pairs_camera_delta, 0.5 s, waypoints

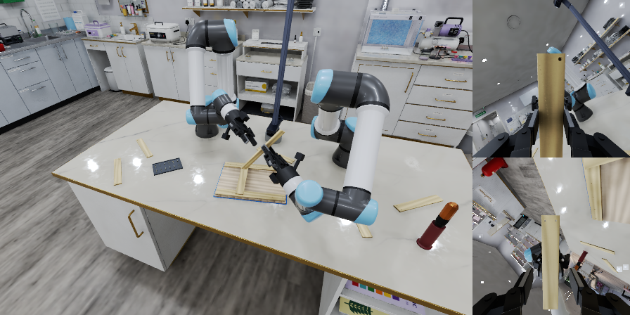R 53 -71 998, 47 75 -46, 60 11 79, 54. L 126 -25 935, -47 -75 46, 60 11 79, 36. Camera 805, -3 -80 -60

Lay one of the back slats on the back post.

R: position x=+4 y=+7 z=-5 grip=-10 | L: position x=+0 y=+0 z=+0 grip=-3
